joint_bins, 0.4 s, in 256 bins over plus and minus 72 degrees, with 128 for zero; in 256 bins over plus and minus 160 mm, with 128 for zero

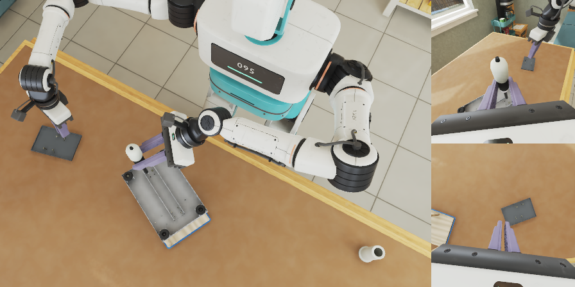R joints 97 74 -92 99 -93 86 39, 478 -433 156, 17 -3 -99, -25 -97 -2, 8. L joints 120 15 -106 113 -116 41 70, 464 -140 287, 51 -60 -62, -77 -64 -1, 29. Torso joints 314. Base. Camera 624 176 1220, -30 -16 -94, -49 87 0

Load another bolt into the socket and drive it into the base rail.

125 118 125 104 135 135 184 18 128 128 128 128 128 128 128 0 128 128 128 128
